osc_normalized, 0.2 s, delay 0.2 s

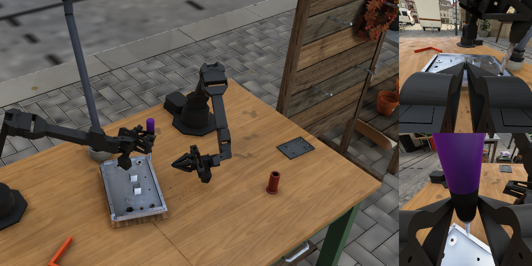R 234 97 968, -21 91 -36, 97 23 0, 31. L 359 119 898, -43 -90 -11, -90 43 0, 2. Camera 1455 -764 2194, -58 52 -63, 63 77 7

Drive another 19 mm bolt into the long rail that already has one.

[0.000, -0.001, 0.009, 0.000, 0.000, 0.000, 0.37, 0.000, 0.000, 0.000, 0.000, 0.000, 0.000, 1.00]
